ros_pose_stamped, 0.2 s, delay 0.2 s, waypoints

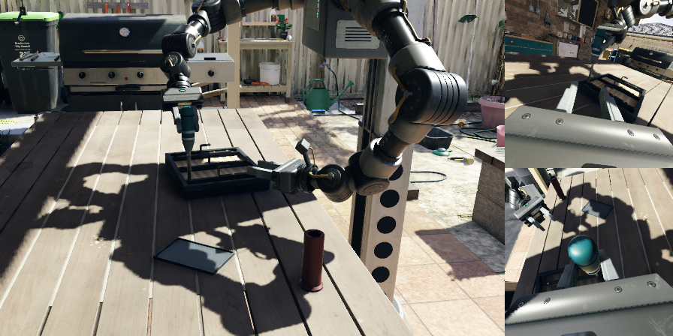R 491 175 195, -20 74 -64, 97 26 0, 36. L 313 323 131, 81 -58 -2, -58 -81 1, 40. Base. Camera 407 1458 543, -7 -94 -34, -100 7 2
right_pose: {position: {x: 0.4909, y: 0.1748, z: 0.1954}, orientation: {x: -0.553, y: -0.718, z: -0.256, w: 0.335}}
right_gripper: {position: 0.0360}
left_pose: {position: {x: 0.3130, y: 0.3229, z: 0.1311}, orientation: {x: 0.681, y: -0.216, z: 0.666, w: 0.216}}
left_gripper: {position: 0.0405}
base: {forward: 0.0000, left: 0.0000, turn_left: 0.000}

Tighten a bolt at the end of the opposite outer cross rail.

right_pose: {position: {x: 0.4905, y: 0.1748, z: 0.1977}, orientation: {x: -0.553, y: -0.717, z: -0.256, w: 0.338}}
right_gripper: {position: 0.0265}
left_pose: {position: {x: 0.3122, y: 0.3225, z: 0.1311}, orientation: {x: 0.679, y: -0.217, z: 0.668, w: 0.215}}
base: {forward: 0.0001, left: 0.0001, turn_left: -0.001}
